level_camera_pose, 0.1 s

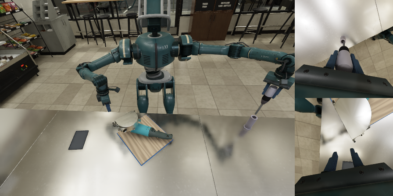R -286 637 636, 0 100 -1, 35 -1 -93, 40. L 654 548 603, -1 100 -1, -68 0 73, 38. Base. Camera 1618, -4 67 74, 100 6 0
R428659409500600499535499407040 L664637401499600499432500573038 B500500500

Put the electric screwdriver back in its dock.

L665641401500600500432500573000
